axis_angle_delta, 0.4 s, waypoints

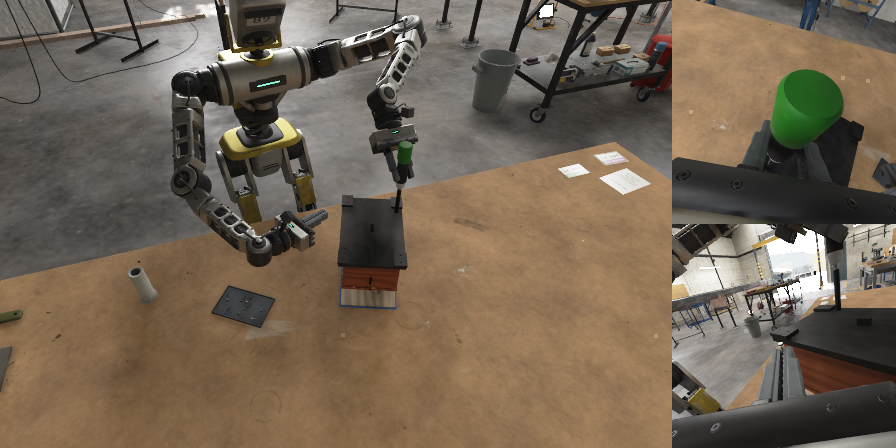R 516 -29 195, -26 96 -6, 97 26 0, 2. L 600 162 320, 78 -14 -61, -17 -98 0, 29. Base. Camera 1238 -380 960, -62 34 -71, 48 88 0

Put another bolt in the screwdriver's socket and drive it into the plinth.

right position: 0.1 0.0 0.0; rotation: -0.92 -0.38 0.00 0.6; gripper: 0.3
left position: 0.0 0.0 1.5; rotation: -0.45 0.59 0.67 0.6; gripper: 0.0
base: 0.0 0.0 0.0
